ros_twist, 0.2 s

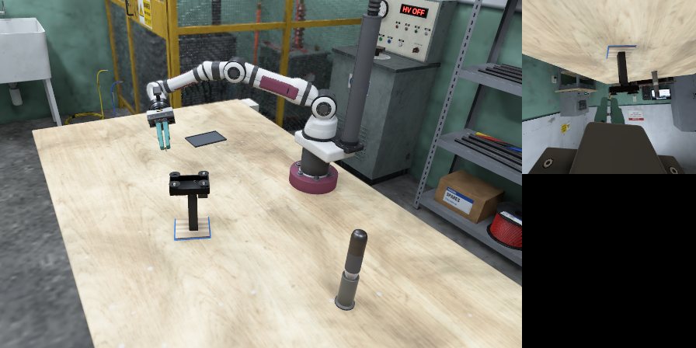R 486 -137 186, 24 89 -38, -93 32 16, 6. Camera 830 913 728, -48 -72 -50, -85 52 6

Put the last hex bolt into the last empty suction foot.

twist: {linear: {x: 0.038, y: 0.166, z: 0.057}, angular: {x: 0.36, y: -0.61, z: 0.37}}
gripper: {position: 0.004}
